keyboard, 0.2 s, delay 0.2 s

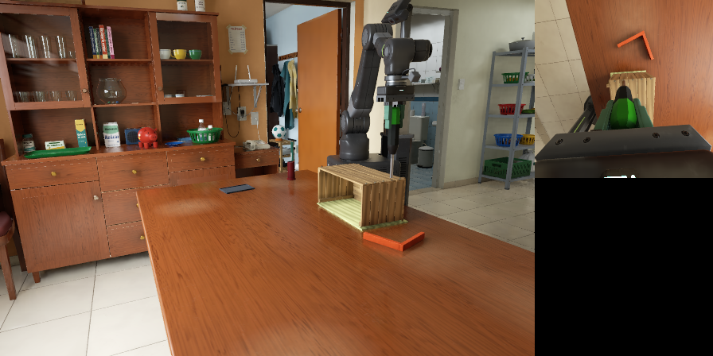R 403 108 1136, 0 100 0, -94 0 -35, 33. Base. Camera 1210, -1 23 97, 100 3 0

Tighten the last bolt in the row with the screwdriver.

> d2 w1 x33
